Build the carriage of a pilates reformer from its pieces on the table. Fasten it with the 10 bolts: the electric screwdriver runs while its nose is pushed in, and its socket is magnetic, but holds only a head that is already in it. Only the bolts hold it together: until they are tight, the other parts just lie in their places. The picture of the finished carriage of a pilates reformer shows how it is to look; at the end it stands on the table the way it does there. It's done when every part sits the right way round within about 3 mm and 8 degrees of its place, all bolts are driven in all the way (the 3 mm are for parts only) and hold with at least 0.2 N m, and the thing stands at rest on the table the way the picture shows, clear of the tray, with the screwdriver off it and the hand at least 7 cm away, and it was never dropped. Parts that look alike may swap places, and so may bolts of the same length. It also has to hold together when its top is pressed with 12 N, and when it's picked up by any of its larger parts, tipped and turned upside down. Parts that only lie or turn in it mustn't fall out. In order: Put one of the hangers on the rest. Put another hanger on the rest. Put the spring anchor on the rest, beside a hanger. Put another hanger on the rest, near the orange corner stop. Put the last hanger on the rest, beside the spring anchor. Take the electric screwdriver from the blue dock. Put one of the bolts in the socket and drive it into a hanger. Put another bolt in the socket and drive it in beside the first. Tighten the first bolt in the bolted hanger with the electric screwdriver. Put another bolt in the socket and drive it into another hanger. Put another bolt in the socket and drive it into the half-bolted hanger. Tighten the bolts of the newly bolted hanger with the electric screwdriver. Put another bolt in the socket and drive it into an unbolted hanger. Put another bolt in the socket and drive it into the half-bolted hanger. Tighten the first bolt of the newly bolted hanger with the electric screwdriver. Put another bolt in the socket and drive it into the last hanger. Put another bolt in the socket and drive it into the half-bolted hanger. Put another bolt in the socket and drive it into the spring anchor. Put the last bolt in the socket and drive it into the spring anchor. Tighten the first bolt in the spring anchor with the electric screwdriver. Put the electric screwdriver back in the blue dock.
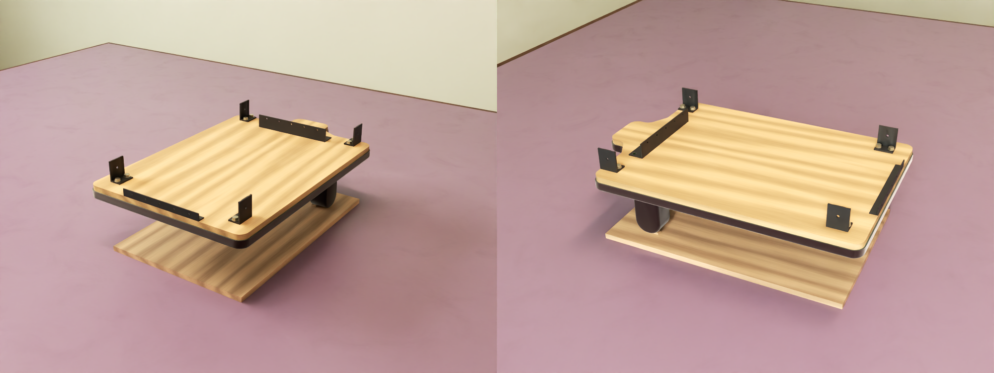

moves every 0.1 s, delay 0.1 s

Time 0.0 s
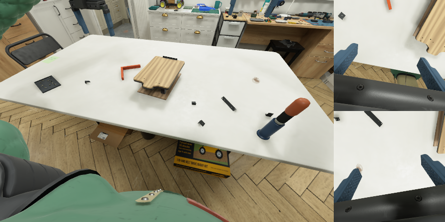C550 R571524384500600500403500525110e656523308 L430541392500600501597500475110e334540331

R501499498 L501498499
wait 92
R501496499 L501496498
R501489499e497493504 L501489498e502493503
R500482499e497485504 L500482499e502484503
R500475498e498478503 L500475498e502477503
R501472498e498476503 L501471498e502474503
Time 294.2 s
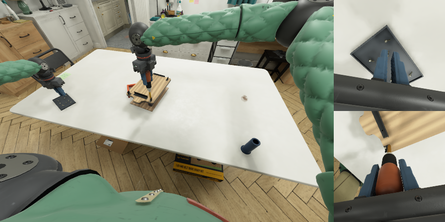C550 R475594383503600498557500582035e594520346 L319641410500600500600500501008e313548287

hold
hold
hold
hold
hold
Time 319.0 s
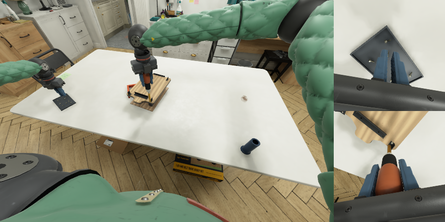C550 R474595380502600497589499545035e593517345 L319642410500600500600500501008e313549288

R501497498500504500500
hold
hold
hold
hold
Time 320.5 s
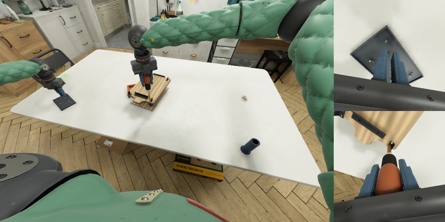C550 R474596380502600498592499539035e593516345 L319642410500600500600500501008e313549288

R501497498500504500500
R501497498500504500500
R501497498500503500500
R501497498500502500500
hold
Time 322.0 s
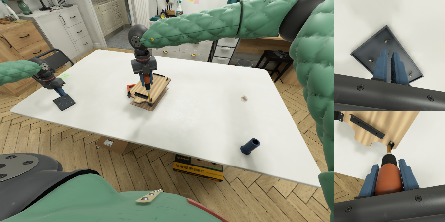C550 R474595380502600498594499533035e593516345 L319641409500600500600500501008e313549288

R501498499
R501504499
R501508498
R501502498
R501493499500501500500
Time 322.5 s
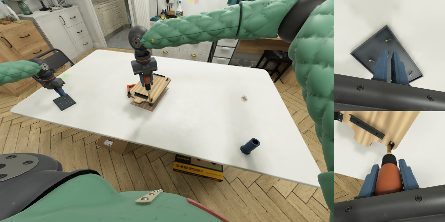C550 R474597380502600498595499533035e593517345 L319641410500600500600500501008e313549288

R501493499499502500500
R501495498500503500500
R501495498500503500500
R501496498500503500500
R501496499500503500500
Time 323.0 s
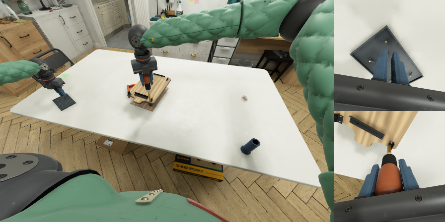C550 R474595380502600498596499529035e593515345 L319641409500600500600500501008e313549287

R501497499500503499500
hold
R501497498500501500500
hold
hold
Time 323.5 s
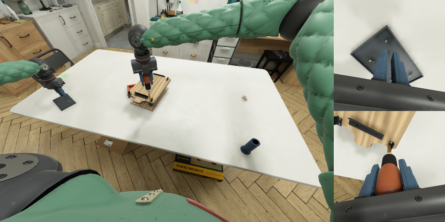C550 R474595380502600498597498525035e593515345 L319642409500600500600500501008e313549287

hold
hold
R501500499
R501507499
R501508499
R501499499500501500500
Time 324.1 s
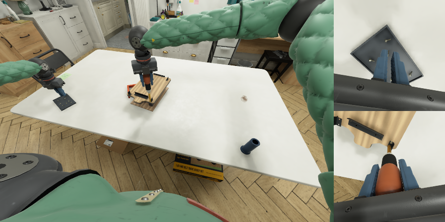C550 R474596380502600498597499525035e593516345 L319641410500600500600500501008e313549288

R501494499
R501498499500500500500
hold
hold
hold
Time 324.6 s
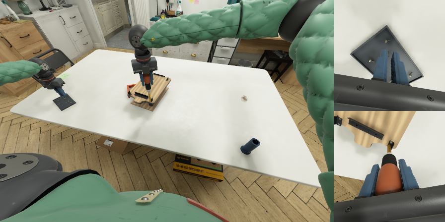C550 R474596380502600497597499525034e593516345 L319641410500600500600500501008e313549288

hold
hold
hold
R500501499
R501506499
R501508499
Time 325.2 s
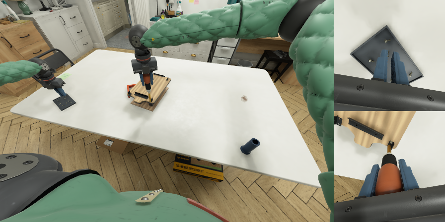C550 R474596381502600497597499525034e593516345 L319642410500600500600500501008e313549288

R501501499
R500494499500502500500
R501499499500500500500
hold
hold
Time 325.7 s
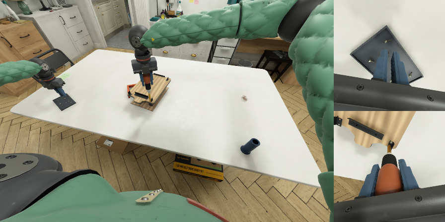C550 R474596381502600497597499526034e593516345 L319642410500600500600500501008e313549288

hold
hold
hold
hold
R501498498
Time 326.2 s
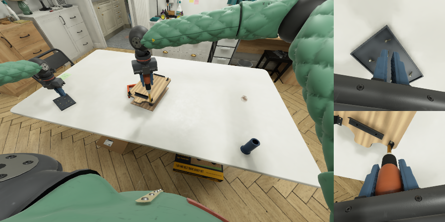C550 R474597381502600498596499526034e593516345 L319642410500600500600500501008e313549288

R501494498
R500492499500499500500
R500491499500498500500
hold
R501496498500500500500
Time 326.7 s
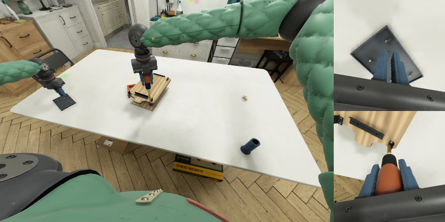C550 R474595381502600498596499528034e593516345 L319641409500600500600500501008e313549288

R501496498500501500500
R501495499
R500495499
hold
R501497498
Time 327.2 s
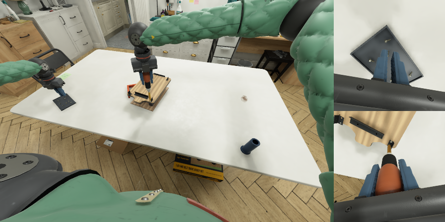C550 R474594381502600498596499527034e593515345 L319641410500600500600500501008e313549288

hold
hold
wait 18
R502497501
R504496504
R505496506
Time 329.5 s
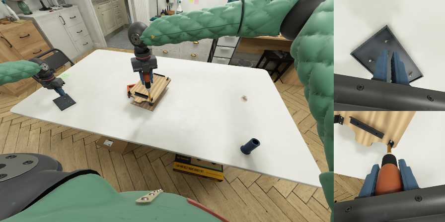C550 R475593381502600498596499527034e593515345 L319641410500600500600500501008e313549288

R505497507
R503498505500501500500
R502500501
R501501498
R500501498501501500500
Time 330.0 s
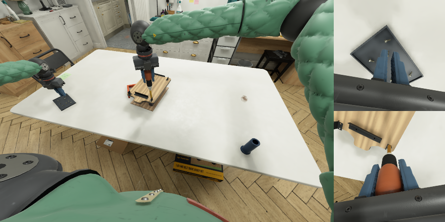C550 R476593384502600497596499526034e594515345 L319641410500600500600500501008e313549288

R500500499
R500499499500501500500
hold
R501499498500501500500
R502498498
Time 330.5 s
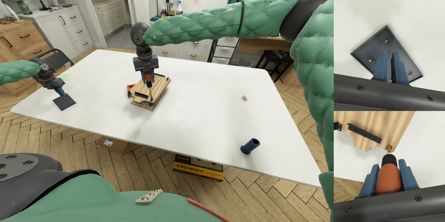C550 R476595384502600498597499525034e593516345 L319641410500600500600500501008e313549288

R502498500500501500500
hold
R500498499500501500500
R500503498
R500509498
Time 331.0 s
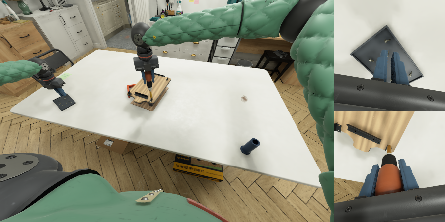C550 R476595384502600497597499523034e594516345 L319641410500600500600500501008e313549288

R501505498500501500500
R501496499
R502495500
R501496499501501500500
R501496499501501500500
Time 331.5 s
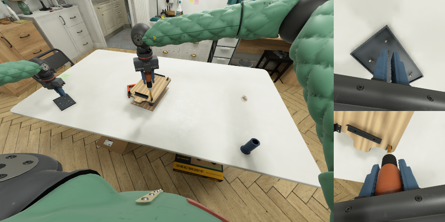C550 R476595384502600497598499522034e594517345 L319642410500600500600500501008e313549288

R501496499501501500500
hold
R501498498501501500500
hold
R501498499500501500500
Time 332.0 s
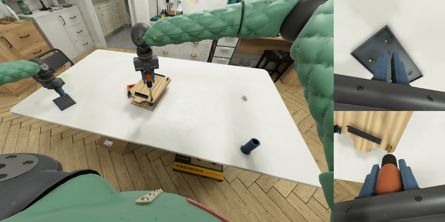C550 R476595384502600498598499520034e594516345 L319641410500600500600500501008e313549288

hold
hold
hold
hold
hold
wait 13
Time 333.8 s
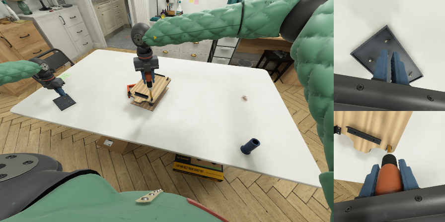C550 R476595384502600498598499519034e594516345 L319641410500600500600500501008e313549288

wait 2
R501501498
R501507498
hold
R500498498
R500495499500501500500
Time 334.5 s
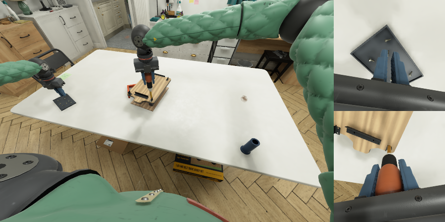C550 R476596384502600498598499519034e594517345 L319641410500600500600500501008e313549288

R501496499500502500500
R501495499500503500500
R501495499501504500500
R501495498501504500500
R501496499501504500500
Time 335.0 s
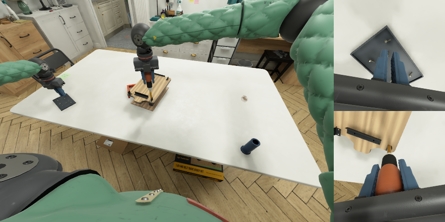C550 R476595384502600497599499515034e594516345 L319641409500600500600500501008e313549287

R501497499
R500497499500501500500
hold
hold
hold
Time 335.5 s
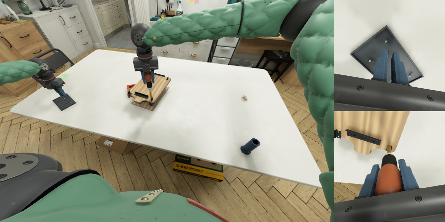C550 R476595384502600498599498512034e593516345 L319642409500600500600500501008e313549287

hold
hold
R501497499
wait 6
R501498499
R502504499
R502507499
R501500499501501500500
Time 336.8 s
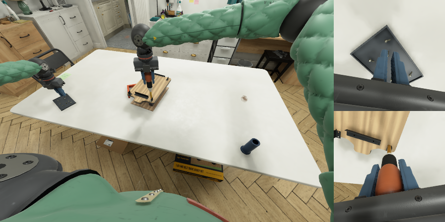C550 R476596384502600497599499512034e594516345 L319641410500600500600500501008e313549288

R500493499
R501500499500500500500
R501501499
hold
hold
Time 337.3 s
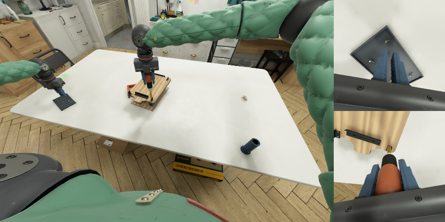C550 R476596384502600497599499512034e594517345 L319642410500600500600500501008e313549288

hold
hold
hold
R501498499 L501502498
R501494498 L501508498500502500500
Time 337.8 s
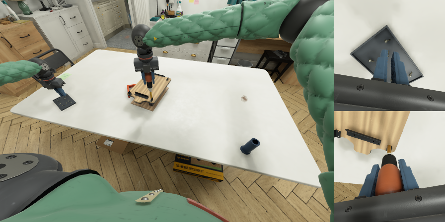C550 R476596384501600497599499512034e594517345 L319642410500600500600500501008e313549288

R501493498500499500500 L501509499
R501493498500498500500 L501507499
R501495498 L500504499
R501495498500501500500 L500504499
R501495499500501500500
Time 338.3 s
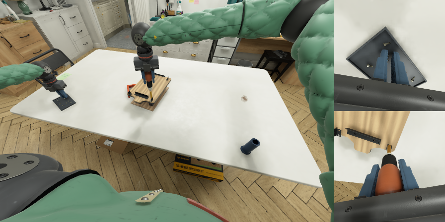C550 R476595384501600497599499514034e594516344 L319646409500600500600500499008e313550289

R501494499 L501500499
R501495499500499500500
hold
hold
L500498499500500501491
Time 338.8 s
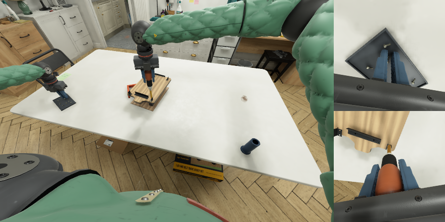C550 R476593384501600497599499514034e594515344 L319647410500600500600500499008e313551289

hold
L501498499
hold
hold
hold
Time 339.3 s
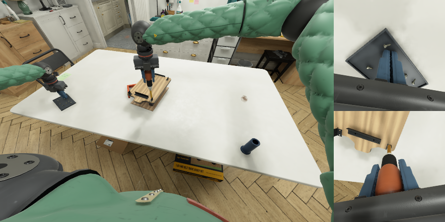C550 R476593384501600497599499514034e594515344 L319648410499600500600501499002e313551289

hold
hold
hold
hold
hold
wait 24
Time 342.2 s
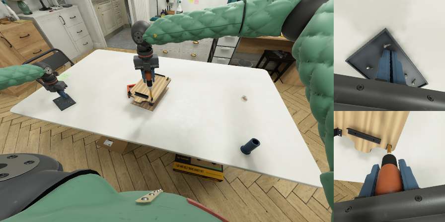C550 R476593384501600497599499514034e594515344 L319648410499600500600501499002e313551289

hold
hold
hold
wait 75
L501496499
L501493498
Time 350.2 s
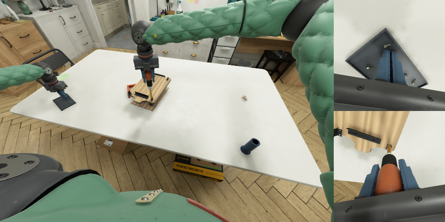C550 R476593384501600497599499514034e594515344 L319648410499600500600501499002e313551289

L503489498501499499500
L509484498501497498500
L518481497500494497500
L530480495500489495500
L540480494500485493500
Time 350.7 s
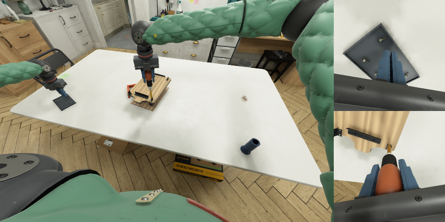C550 R476593384501600497599499514034e594515344 L321643409501600501600499502002e313548287

L548482494499483491500
L551485494498482490500
L553486494498481490500
L553485493498481490500
L554485493497481490500
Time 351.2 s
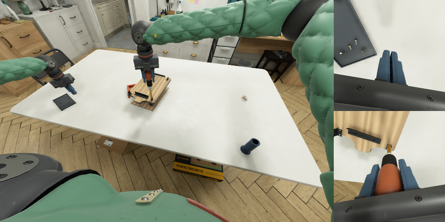C550 R476593384501600497599499514034e594515344 L347634406516599502593484534002e312546285

L554485494496481490500
L554484494496482490500
R501496499 L553483494495482489500
R500492499 L553484494494482489500
R500487499 L553485493494482489500
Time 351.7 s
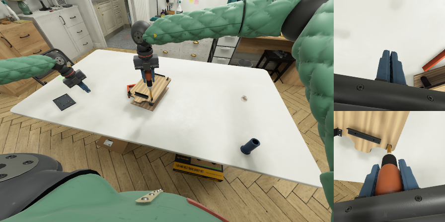C550 R476593384501600497599499514034e594515344 L373628403531595503574474562002e312546286

R500481500500497501500 L554484493494482490500
R500476502500494504500 L554484493493483490500
R500474505501489507500 L553485492492484489500
R500474507501483510500 L552485492491484489500
R501475509502478514500 L552484492491484490500
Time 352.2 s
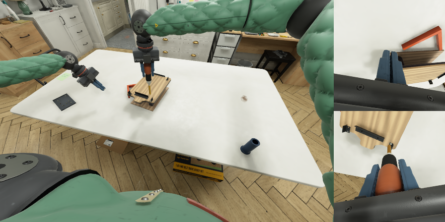C550 R476584385496600498597504523034e597514343 L404620400549587505541472587002e313549289

R501477511502475516500 L550485493491485490500
R501478511504474516500 L547486494491486491500
R500478511506474516500 L544488495492488491500
R500479511507475516500 L540488495492489492500e507513517
R499482510507478515500 L536489496493490492500
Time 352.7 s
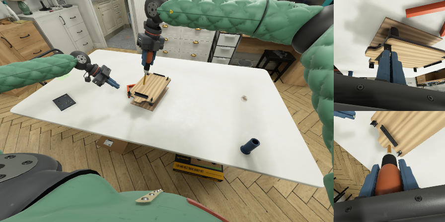C550 R475572391470595496573525564034e608525342 L429613397562579506512483598002e315556296

R498486508506482513500 L533489496493491493500
R497492505505486510500 L530491495493492494500
R494500502504491507500 L525491496495493495500
R492508500503494504500 L521492496496494496500
R491512498 L515494497497496497500
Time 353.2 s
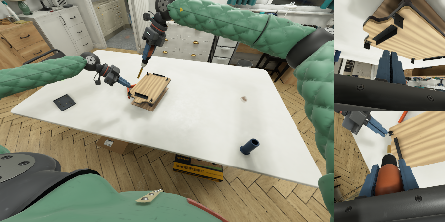C550 R473569396453588494544530585034e611537342 L446609395569572507494496600002e318561302

R492513498 L509496497498498498500
R494509498 L505497498
R497505499
R499501498
R501499498500500501500
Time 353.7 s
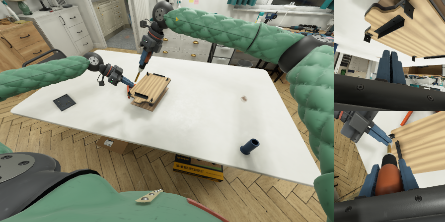C550 R469575396452587494542529586034e609541343 L450608394571570508490499600002e319563303

hold
hold
hold
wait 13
R499498500
R497500501
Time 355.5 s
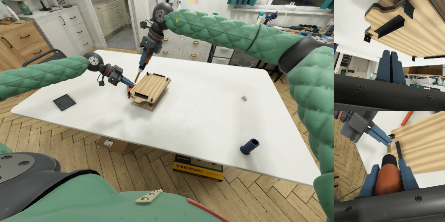C550 R469575396451587494541530586034e609542343 L450608394571570508490499600002e319563303

R496501500
R497502499
R499501498
R499500498
R499499498
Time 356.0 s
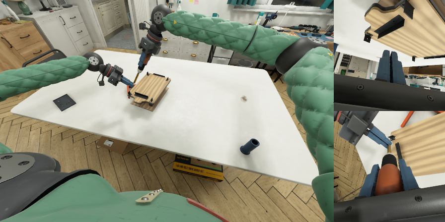C550 R468577396451587494541530586034e608543344 L450608394571570508490499600002e319563303

R499499498
L500498499
R501498497
hold
R502498499
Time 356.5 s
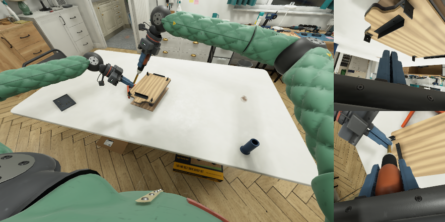C550 R467578396451587494541530586034e607543344 L450608394571570508490499600002e319562303

hold
R501498500
R500498499
hold
R499499497
